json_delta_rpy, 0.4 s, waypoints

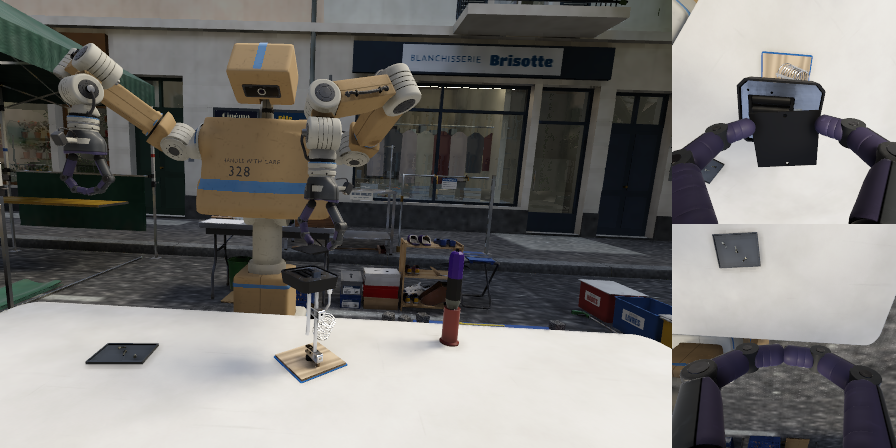R 350 -340 337, 0 0 -100, 2 -100 0, 0, tips 0 -7 129, 0 6 129. L 403 208 257, 0 1 -100, 69 72 1, 50, tips 0 34 136, 0 -32 136. Base. Camera 1118 263 409, -99 -3 -14, -4 100 4

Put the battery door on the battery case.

{"right": {"thumb": {"thumb_x": 0.0, "thumb_y": 2.7, "thumb_z": -1.4}, "index": {"index_x": 0.0, "index_y": -3.6, "index_z": -1.9}}, "left": {"position": {"x": -5.3, "y": -20.2, "z": 0.0}, "rotation": {"roll": -0.3, "pitch": 0.5, "yaw": -6.7}, "grip": 0.27, "thumb": {"thumb_x": 0.0, "thumb_y": -8.2, "thumb_z": -3.0}, "index": {"index_x": 0.0, "index_y": 12.7, "index_z": -4.2}}, "base": {"forward": -0.1, "left": -0.4, "turn_left": 0.0}}
